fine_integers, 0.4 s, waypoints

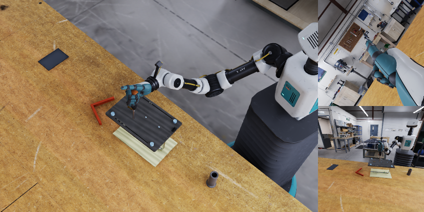R 728 -288 398, 61 79 10, 79 -61 4, 0, tips 64 96 79, 22 32 66, 5 30 65, -11 31 68, -28 39 71. Base. Camera 1193 520 1703, -35 -47 -81, -84 54 5
72759,-28768,39814,-15738,-8163,-17711,0,6399,9588,7939,2177,3201,6624,462,2967,6545,-1150,3101,6768,-2790,3886,7142,0,0,0

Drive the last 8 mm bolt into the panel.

78843,-33502,38465,-16991,-7297,-18299,0,6398,9596,7931,2164,3496,6164,492,3348,5978,-1152,3270,6348,-2792,3904,6994,6,-2,0
